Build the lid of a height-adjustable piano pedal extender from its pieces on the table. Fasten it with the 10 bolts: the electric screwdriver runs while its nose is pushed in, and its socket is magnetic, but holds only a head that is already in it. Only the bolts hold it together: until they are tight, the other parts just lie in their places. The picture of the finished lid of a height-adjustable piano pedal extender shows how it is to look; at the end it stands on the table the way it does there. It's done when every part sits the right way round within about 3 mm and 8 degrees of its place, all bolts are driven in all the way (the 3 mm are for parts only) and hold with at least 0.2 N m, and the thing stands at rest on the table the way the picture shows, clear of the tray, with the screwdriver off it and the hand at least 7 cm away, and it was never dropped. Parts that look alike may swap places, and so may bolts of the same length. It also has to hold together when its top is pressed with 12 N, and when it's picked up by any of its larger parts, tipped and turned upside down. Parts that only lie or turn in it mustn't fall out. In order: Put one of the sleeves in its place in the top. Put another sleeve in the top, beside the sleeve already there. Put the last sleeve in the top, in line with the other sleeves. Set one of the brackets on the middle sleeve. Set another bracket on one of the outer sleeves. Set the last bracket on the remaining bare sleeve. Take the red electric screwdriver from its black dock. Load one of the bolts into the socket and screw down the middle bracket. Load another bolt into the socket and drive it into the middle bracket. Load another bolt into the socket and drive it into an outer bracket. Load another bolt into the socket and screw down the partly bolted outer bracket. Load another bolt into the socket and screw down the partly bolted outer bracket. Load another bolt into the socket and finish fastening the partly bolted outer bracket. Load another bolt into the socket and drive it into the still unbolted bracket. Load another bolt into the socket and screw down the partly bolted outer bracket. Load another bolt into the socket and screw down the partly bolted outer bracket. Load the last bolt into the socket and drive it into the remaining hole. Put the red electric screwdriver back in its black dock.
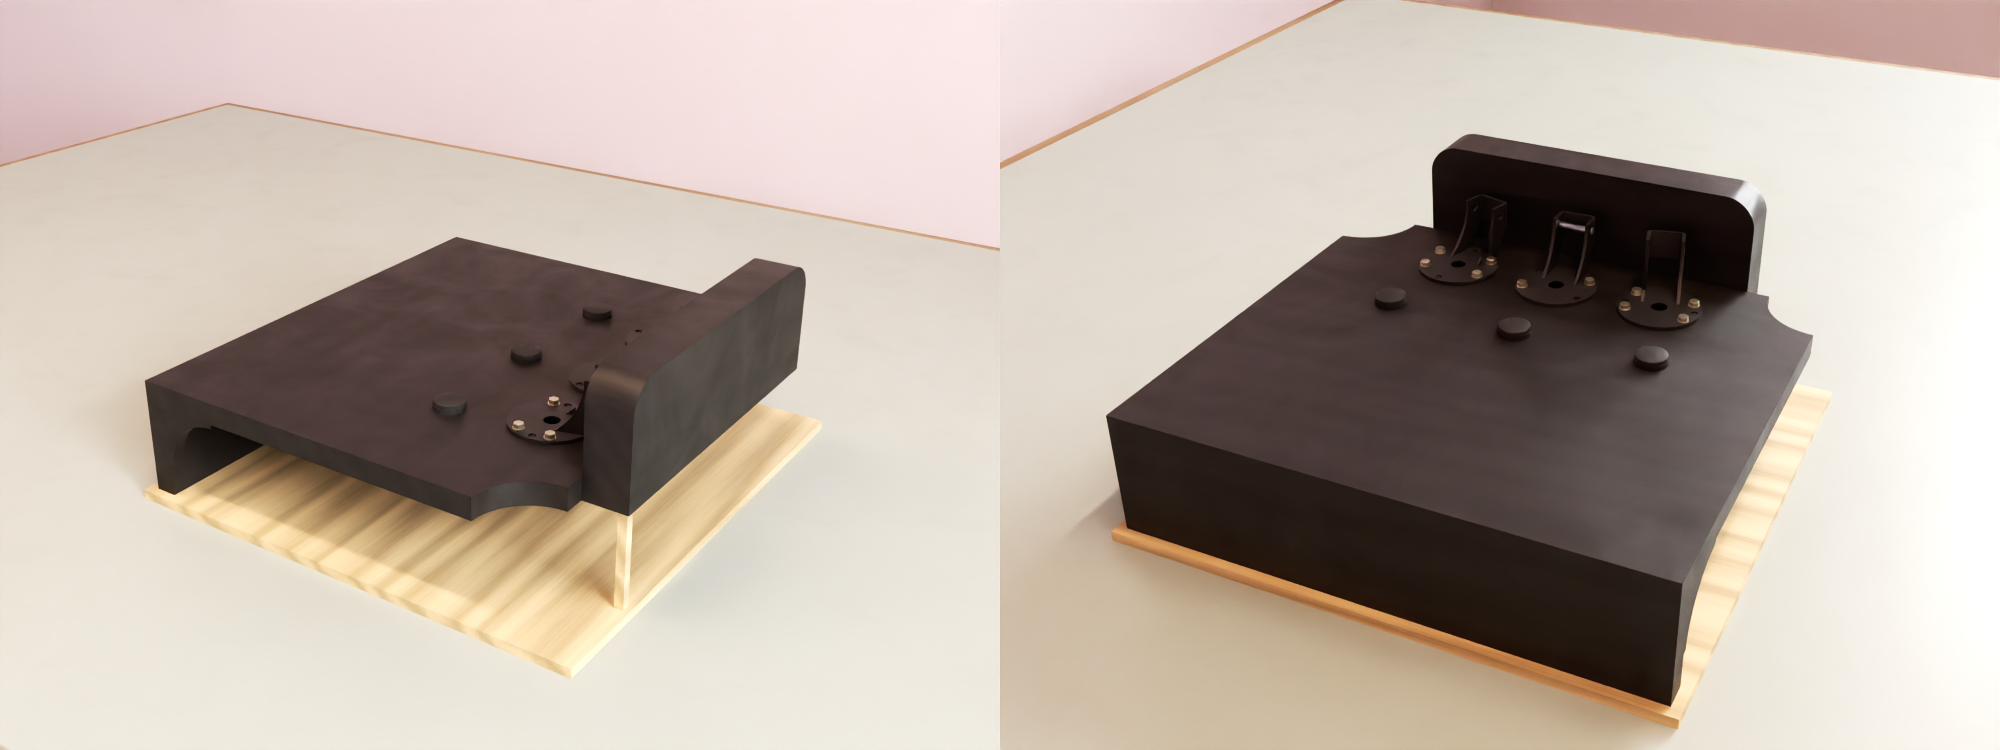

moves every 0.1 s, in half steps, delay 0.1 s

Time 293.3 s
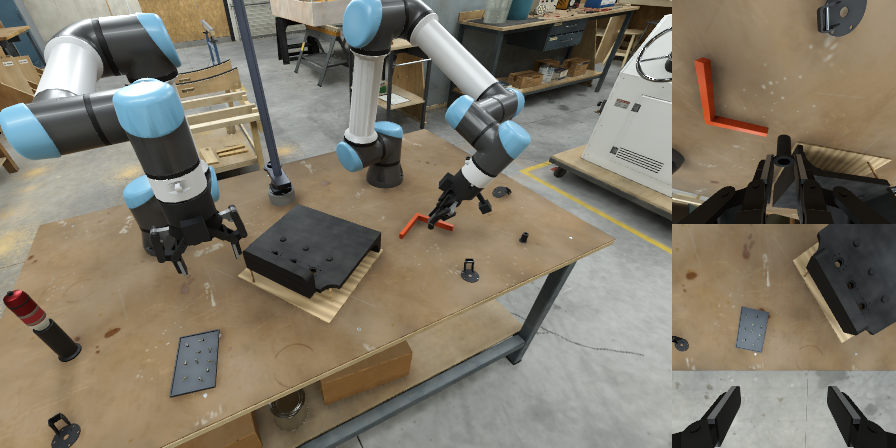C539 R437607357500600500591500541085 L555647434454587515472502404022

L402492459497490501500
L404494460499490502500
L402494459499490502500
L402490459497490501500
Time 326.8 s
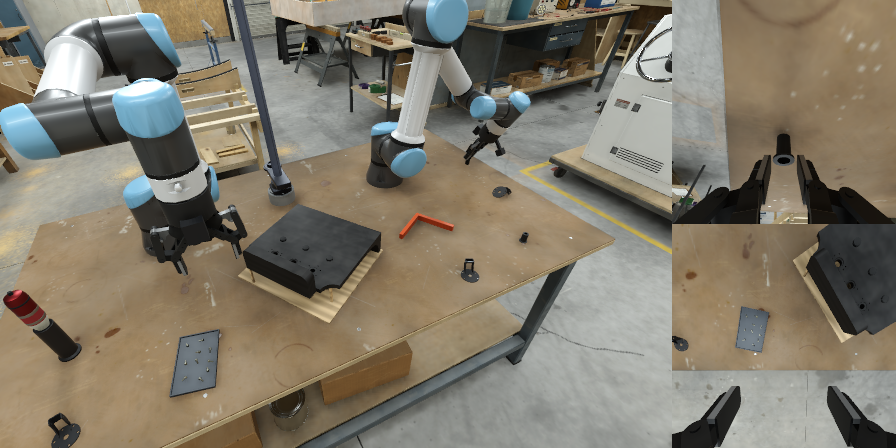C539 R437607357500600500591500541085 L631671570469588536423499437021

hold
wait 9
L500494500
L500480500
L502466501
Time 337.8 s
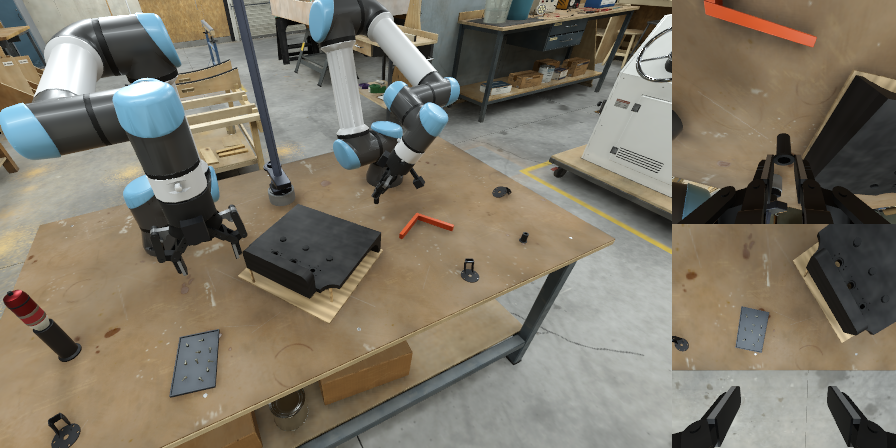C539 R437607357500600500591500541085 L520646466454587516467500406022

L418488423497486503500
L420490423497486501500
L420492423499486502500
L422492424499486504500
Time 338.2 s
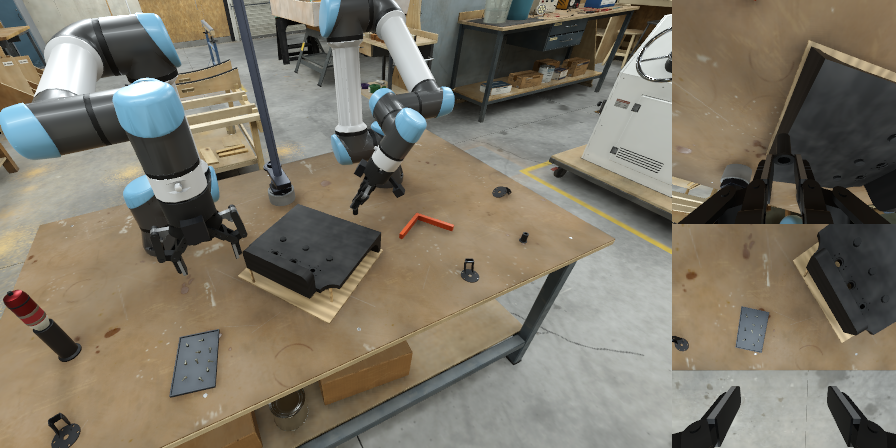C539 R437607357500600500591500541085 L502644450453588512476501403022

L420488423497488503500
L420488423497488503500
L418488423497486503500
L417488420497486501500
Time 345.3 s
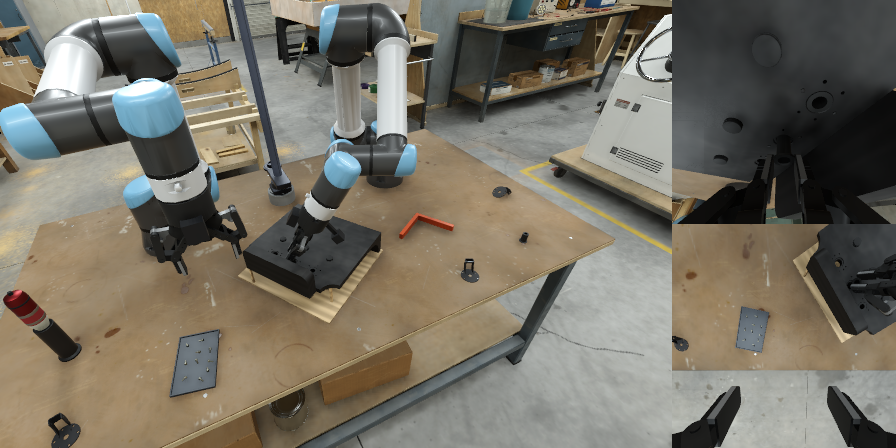C539 R437607357500600500591500541085 L462653411449586502496499400022

hold
hold
hold
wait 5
L500504500
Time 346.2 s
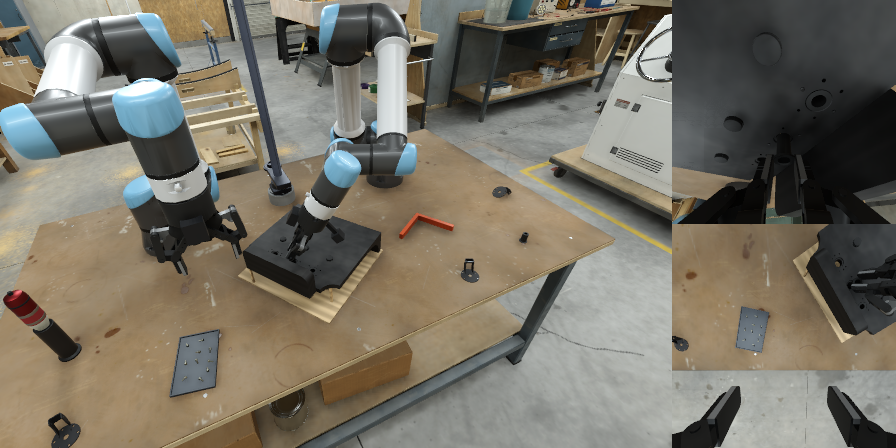C539 R437607357500600500591500541085 L462652411449586501496499400022

L500506500
L500510500
L500510500499500502500
L500510500
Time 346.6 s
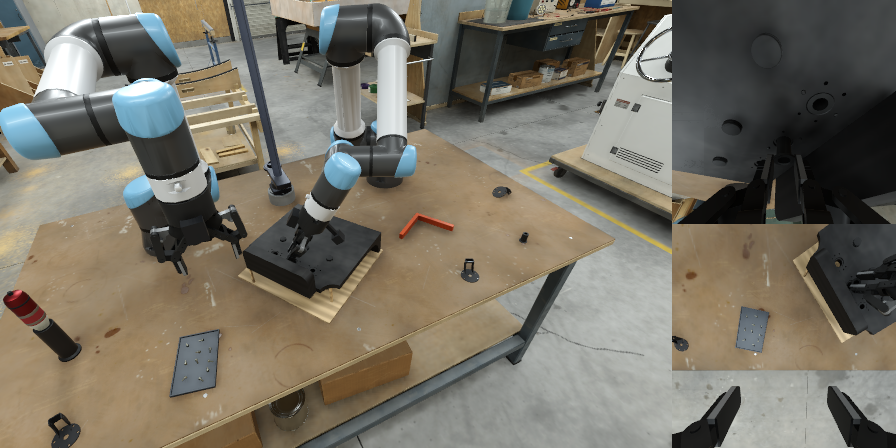C539 R437607357500600500591500541085 L462654411449586501496499400022

L500510500
L500510500
L500508500
L500506500
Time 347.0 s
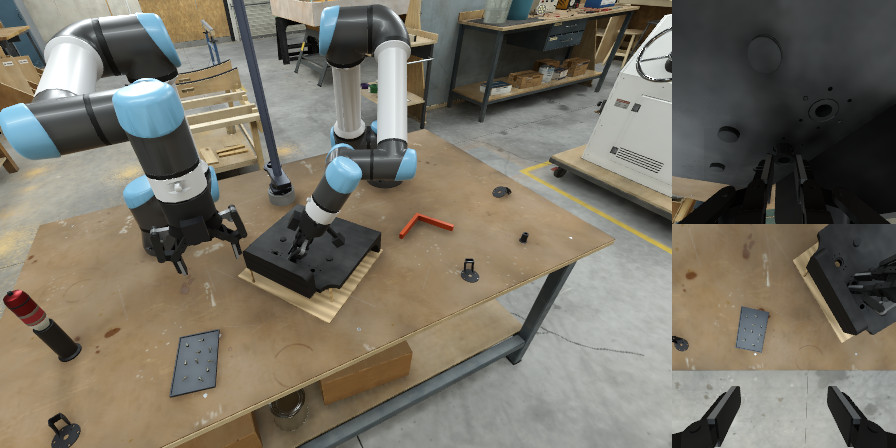C539 R437607357500600500591500541085 L462655411449586501496499400022

L500506500
hold
hold
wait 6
L500500500500500500515
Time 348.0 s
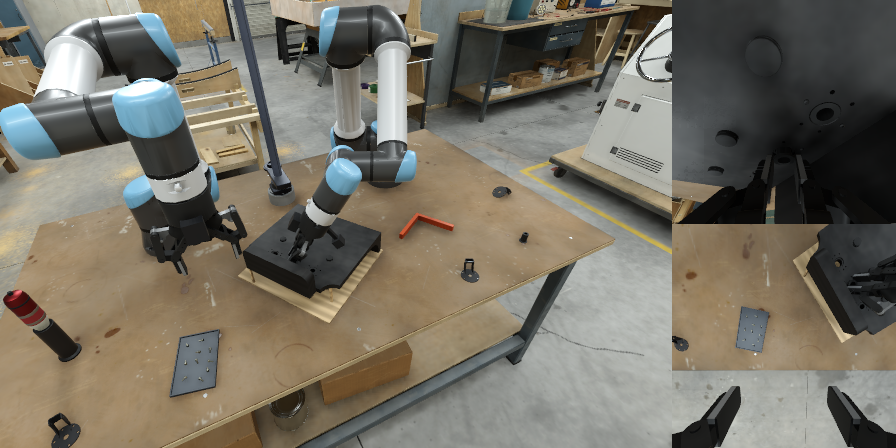C539 R437607357500600500591500541085 L462656411449586501496499400022

L500500500500500500509
hold
hold
hold
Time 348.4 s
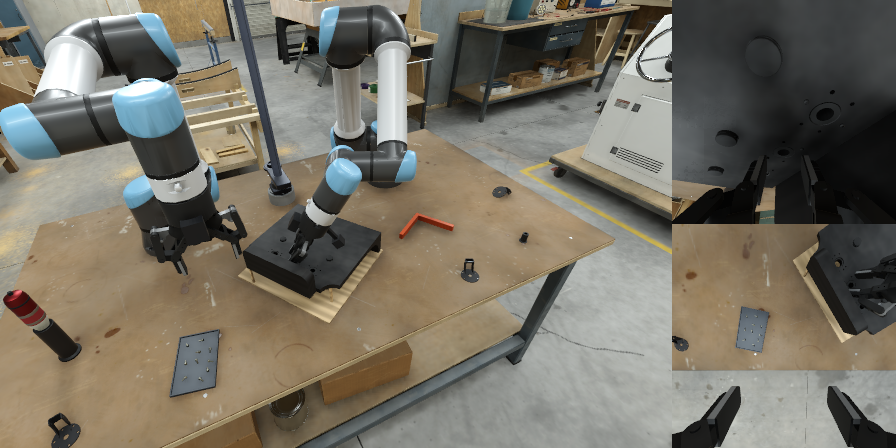C539 R437607357500600500591500541085 L462656411449586501496499400037

hold
hold
hold
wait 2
L500496500
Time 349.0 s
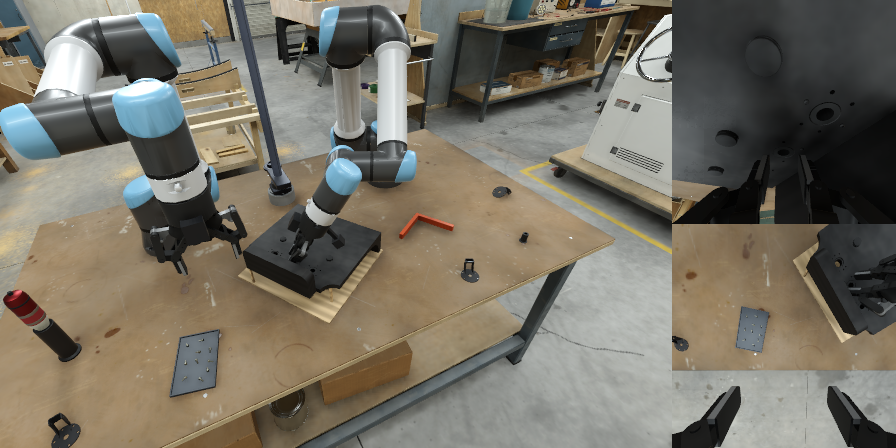C539 R437607357500600500591500541085 L462656411449586501496499400031

L500484500
L499472502
L502462501
L502462501
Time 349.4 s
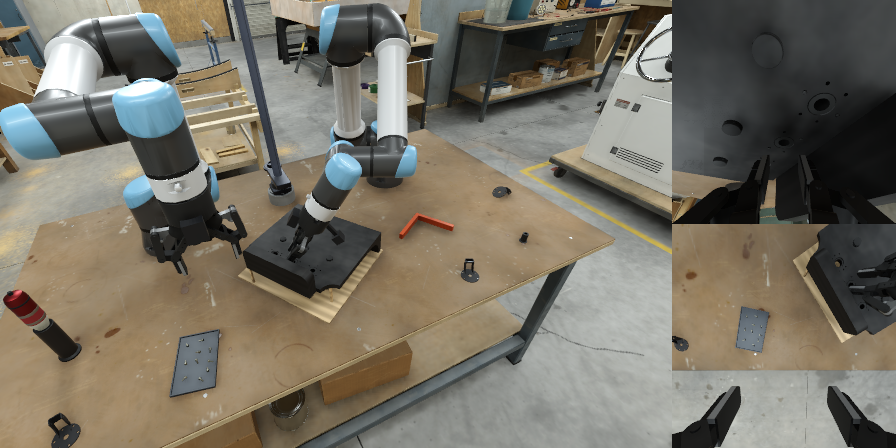C539 R437607357500600500591500541085 L462651411449586501496499400031

L500466500
L500480500
L500490500
hold
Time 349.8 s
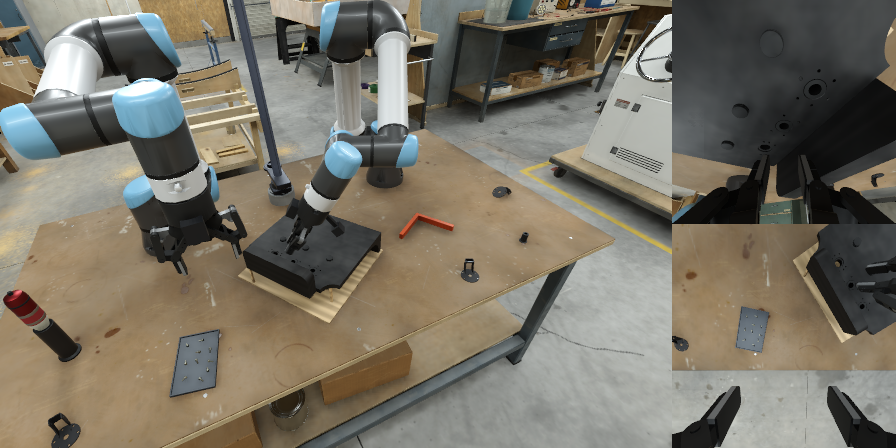C539 R437607357500600500591500541085 L462646411449586501496499400031

hold
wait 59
R498502499500502500460 L501492498
R491504497499508502460 L503476499
R482510492499516502464 L518468502501502498500
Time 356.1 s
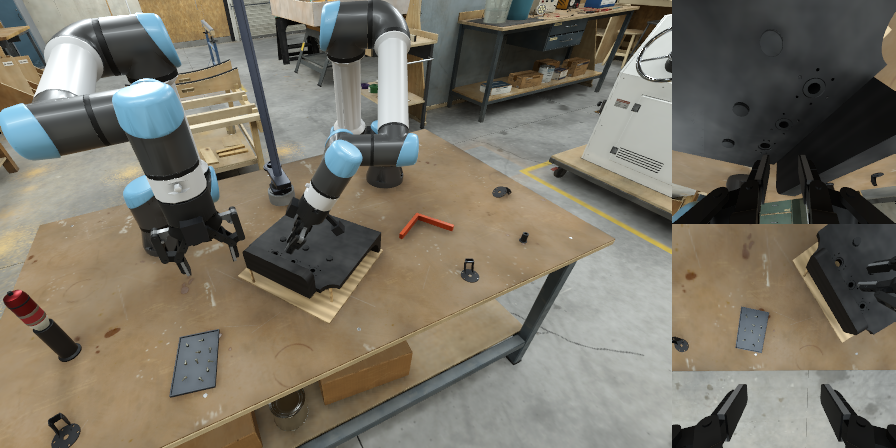C539 R436607357500600500592500539044 L463644411449586501496499400031

R473518487497526503500 L553480511497510495500
R468522483496532505500 L584496519496516492500
R466522481496536505500 L597508524496518492500
R463524477496536505500 L604512524496520492505
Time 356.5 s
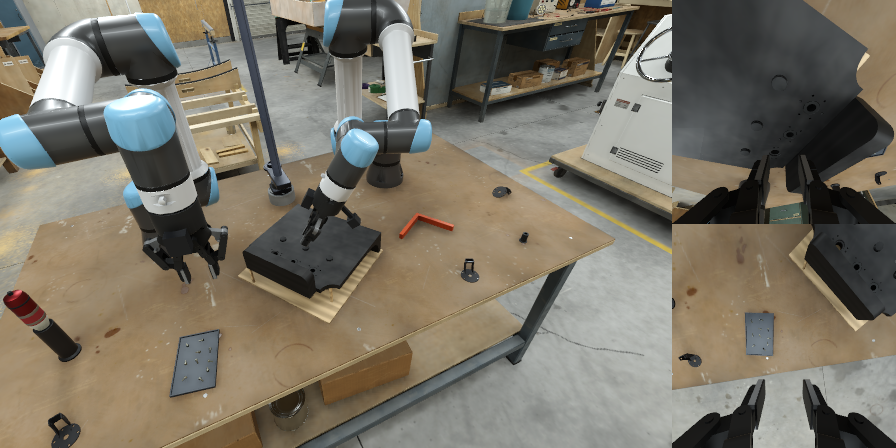C539 R430611353497600498599504517040 L478642414452588503486496401031

R463526479496536505500 L606514524497520491500
R461526479496536505500 L608512523497520491500
R460524481498538506500 L608512523495520490500
R464522482498538506500 L606512522495520490500
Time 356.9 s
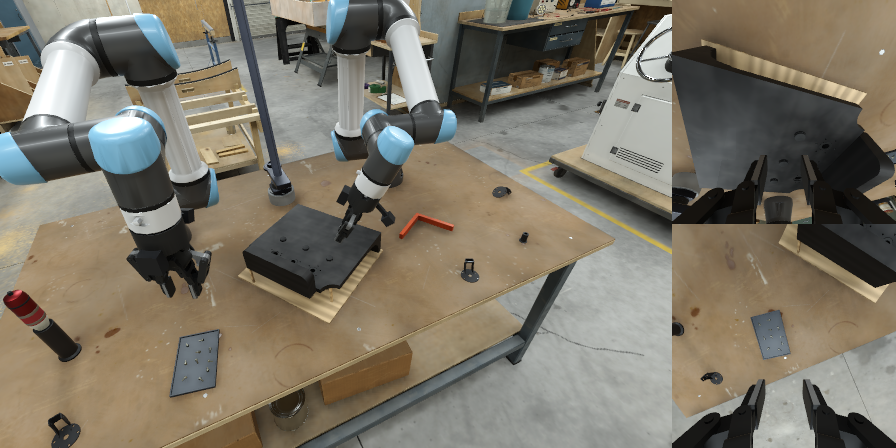C539 R421617349492600498599507489040 L502644419458591506472493404036

R465522480496536505500 L604512522497520489500
R465524480496536507500 L609512521497520489500
R464526482496536507500 L611512522495520490500
R462524481496536505500 L613512520495520490500
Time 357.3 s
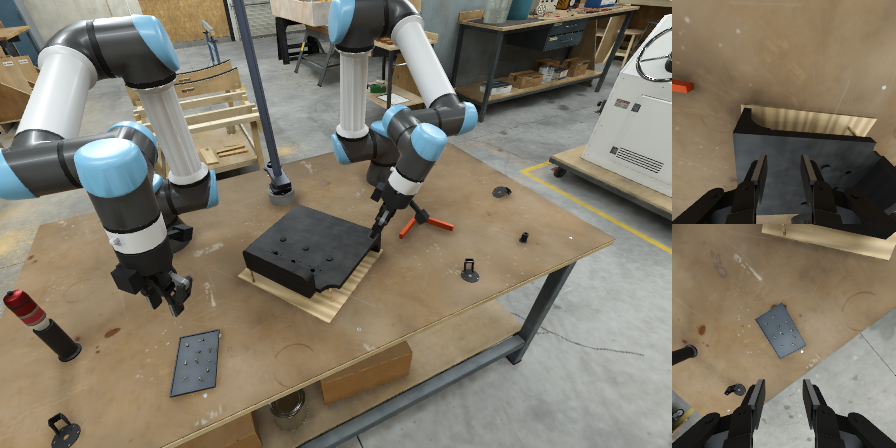C539 R413622344488599498592511462040 L525647424465593508458491410036

R462522481496536505500 L613512522497520489500
R462522481496538505500 L609510521497520489500
R462522481496536505500 L604512517495518490500
R461524479496536505500 L604514515495518490500
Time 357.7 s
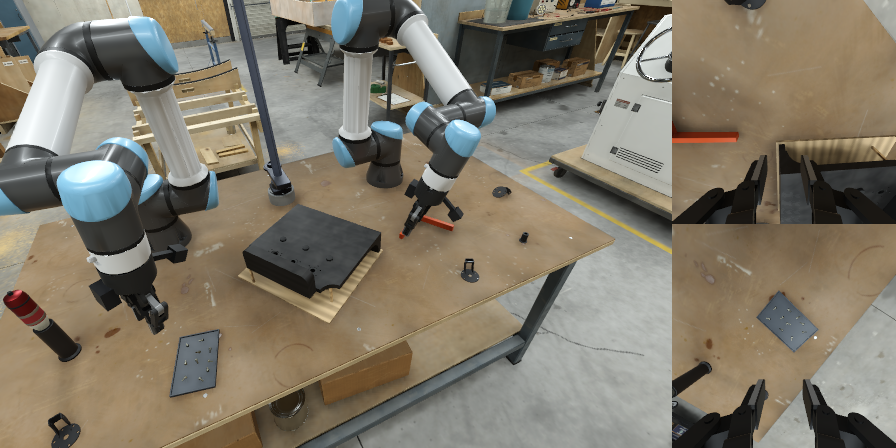C539 R405627340484599500577512438040 L548649428472596508445491417036

R463524479496536505500 L604516517495520490500
R463524479498536506500 L605516520496520488500
R463522479498536506500 L607512520496520488500
R462524481496536507500 L611508522495520490500
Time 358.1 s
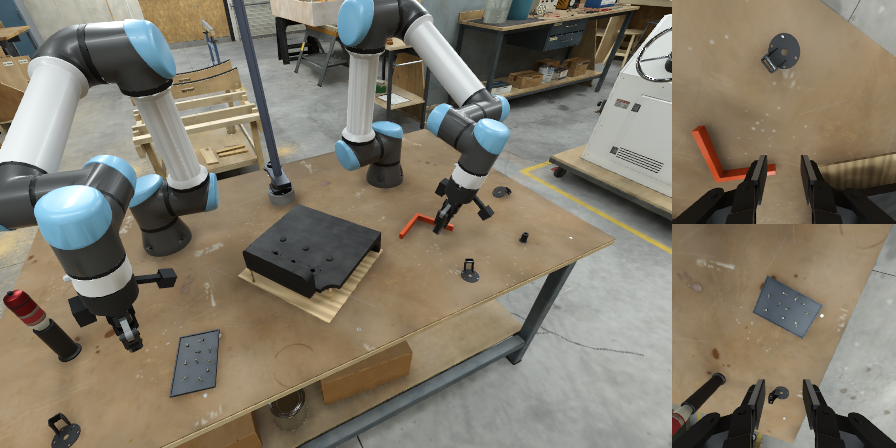C539 R397632336481598503556514419040 L571652432479598508433492426036

R459526482496536507500 L608510523497518491500
R461524483496536505500 L606512522497518491500
R464526482496536505500 L607514520495520490500
R464526482496536505500 L608516519495520490500
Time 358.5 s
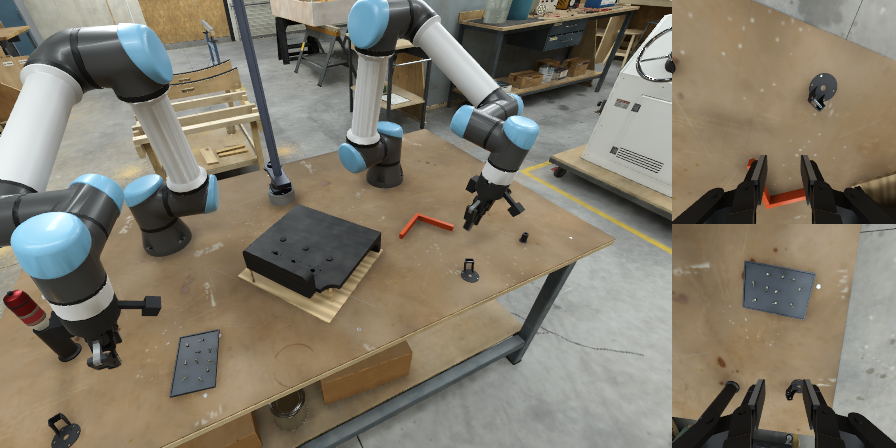C539 R388638332478597506532513406040 L594654437486599506423493437036

R464526482498538506500 L608516517496520488500
R464524482498538506500 L606516516496520488500
R461524483496536505500 L605512520495518490500
R460524481496536505500 L603512521495518490500
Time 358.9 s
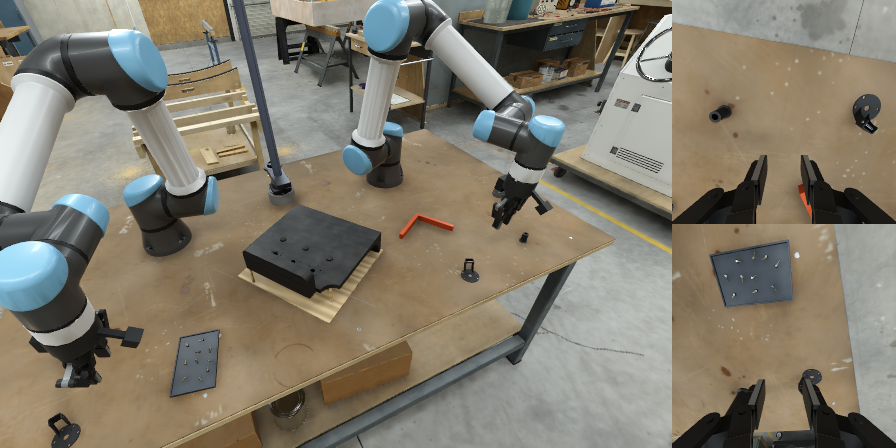C539 R380643328477597511503512401040 L617657441493600504414496449036

R462524481496536505500 L592512520495516490500
R464522482496536505500 L575510516496512492500
R466524482496536505500 L558506511497510495500
R466526482496536505500 L536504506
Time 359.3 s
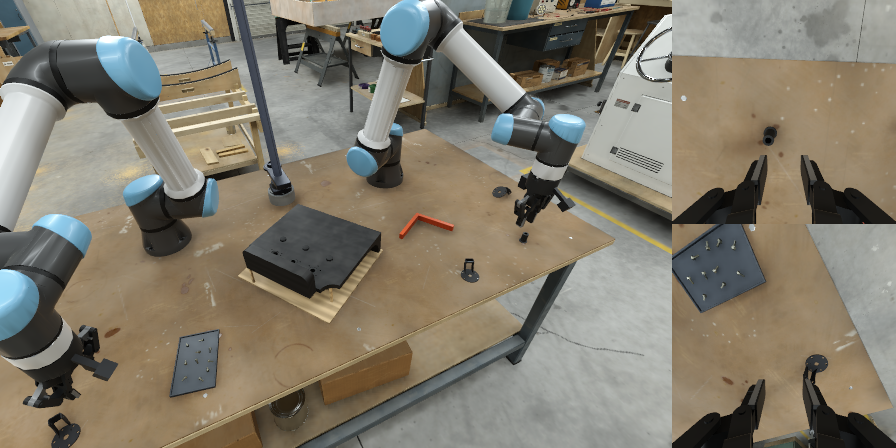C539 R372648324477596515475509403040 L634659444498600501409499458036

R465528480496536505500 L516502503499502497500
R463526477496536505500
R465526478498536506500
R465524478498536506500
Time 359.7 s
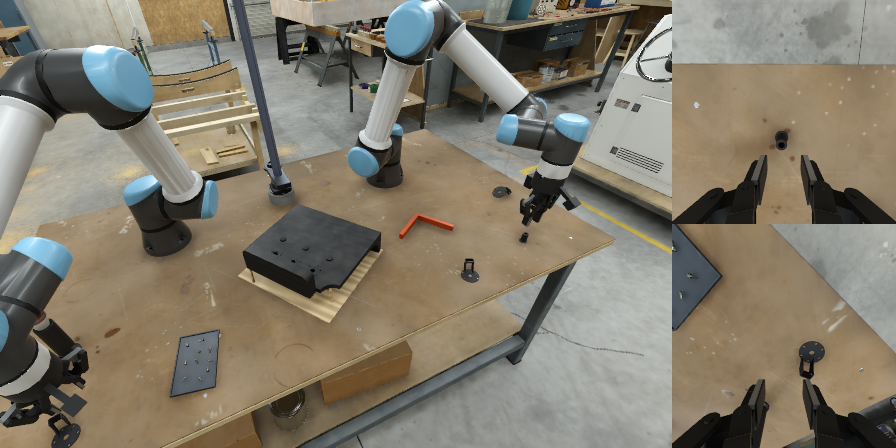C539 R364654319478595519449506414040 L636659445499600501409499459036

R465524480496536505500
R464522482496534505500
R469520486496530505500
R476516490497524503500
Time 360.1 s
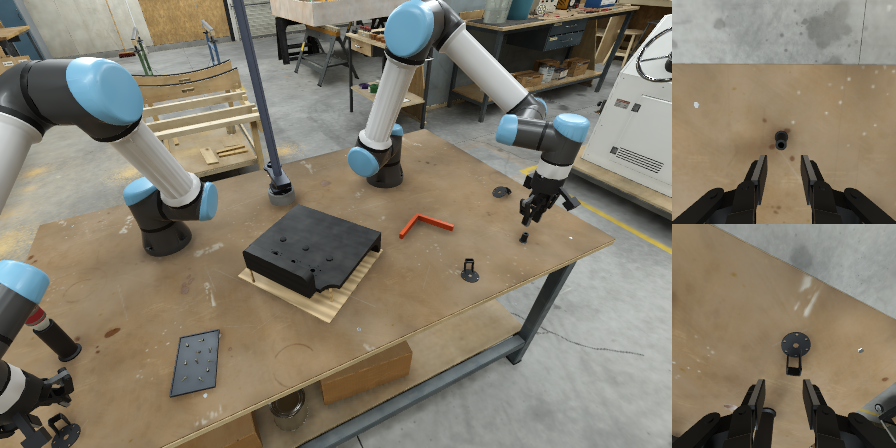C539 R357659315479595523429502430040 L636659444499600501409499459036

R482510492499518504500
R487506494499512502500
hold
hold
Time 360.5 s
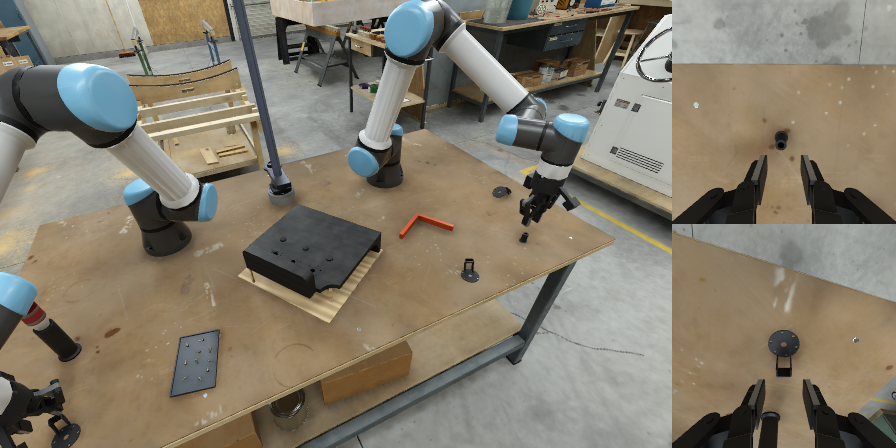C539 R354661314481595524422500437040 L636659444499600501409499459036

hold
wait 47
L502504501
L504518501
L505534504
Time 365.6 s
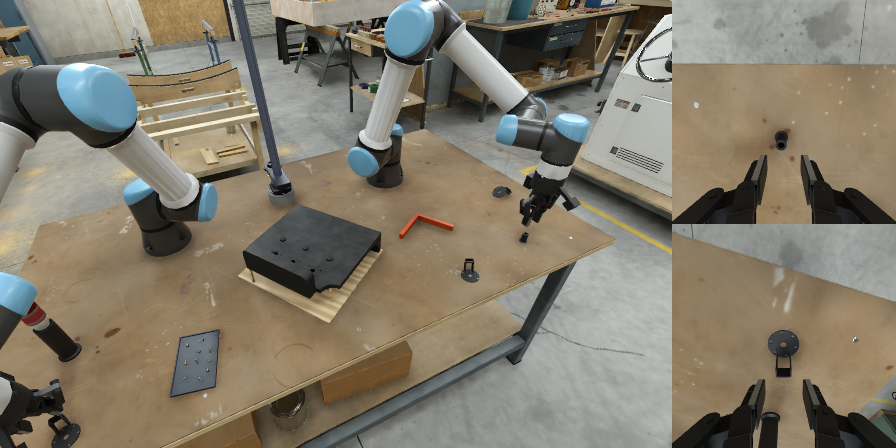C539 R354661314481595524423500437040 L636660445499600501409499459036

L503544505
L501544504
L499534502
L500522500
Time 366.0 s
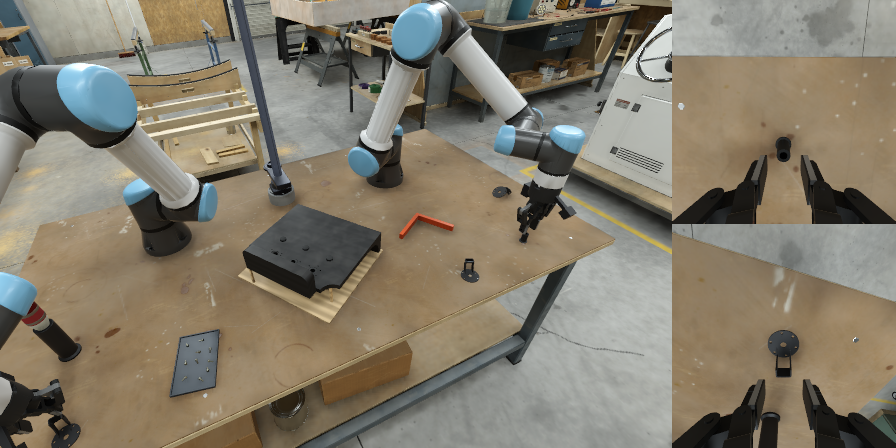C539 R354661314481595524423500437040 L637669445499600501409499459036

L500516500
L500514500
hold
L501502498
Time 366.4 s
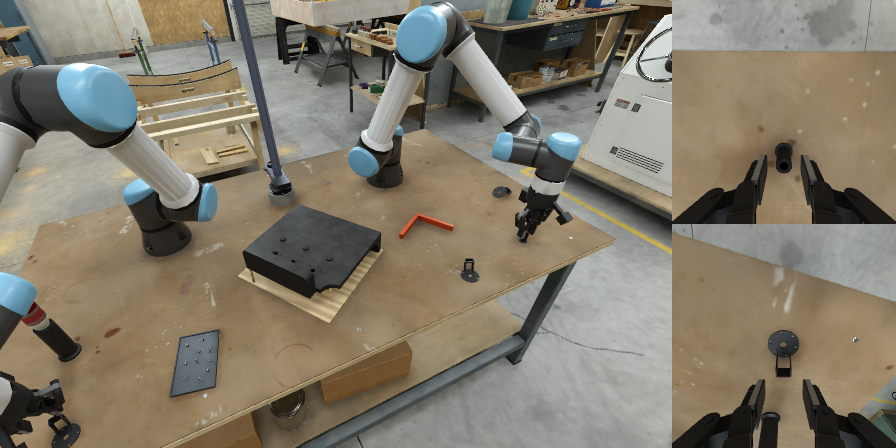C539 R354661314481595524423500437040 L637673445499600501409499459036

L501500498501500498464
hold
hold
hold
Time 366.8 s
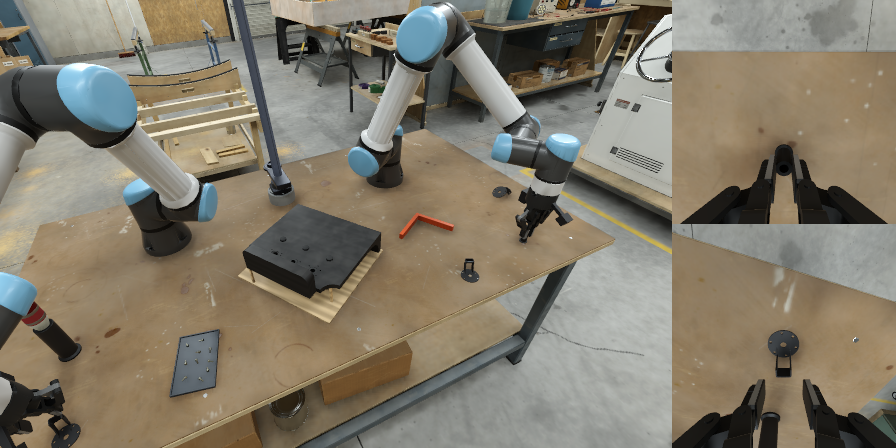C539 R354661314481595524423500437040 L637673445500600501409500459016

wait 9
L500498500
L500486500
L501470498
L501456498
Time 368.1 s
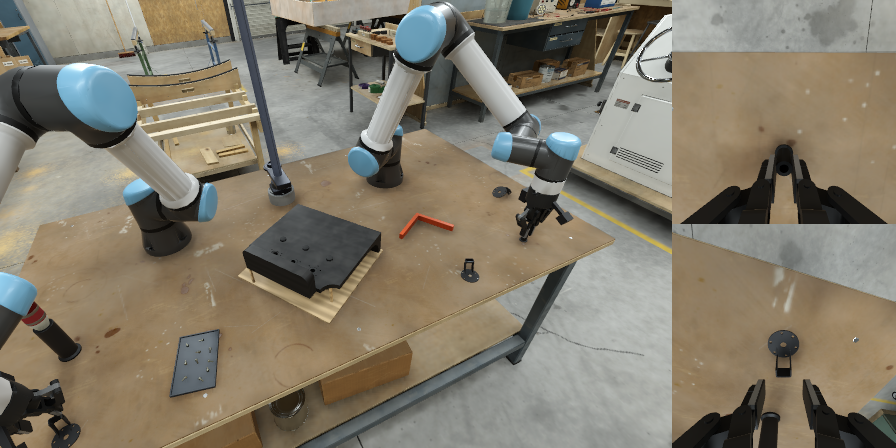C539 R354661314481595524423500437040 L637669445500600501409500459016

L499454502
L499462502
L500474500
L500490500501500503500
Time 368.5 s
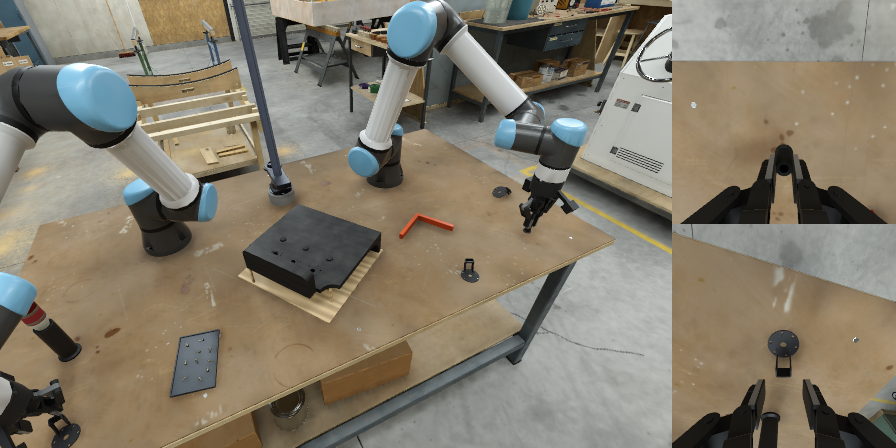C539 R354661314481595524422500437040 L637661445500600501409500459016

hold
hold
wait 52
R504498501499498502500
R511494504501492503500
